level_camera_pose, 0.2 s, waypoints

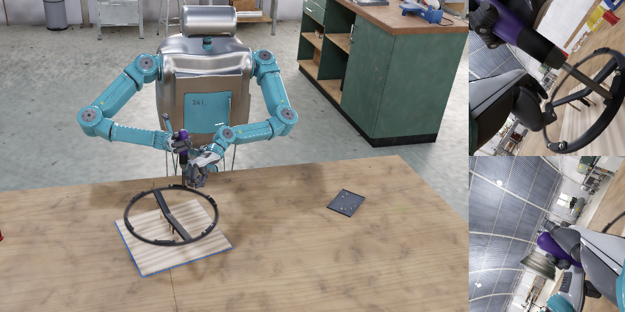R -81 793 1393, 88 -40 -25, -28 0 -96, 0, tips 66 96 78, 21 30 77, 5 28 63. L -86 946 1326, -13 82 -56, 52 54 67, 4, tips 18 -33 107, 18 -61 108, 7 -43 75. Base. Camera 1093, 3 52 85, 100 -5 0
R480698598588460475472500404000t500500500i500500500m500500500 L479737582487582444552554567004t500500500i500500500m500500500 B500500500

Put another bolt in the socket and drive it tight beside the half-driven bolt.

R480699598588459475472499404000t498500502i501501489m501505494 Li501500500
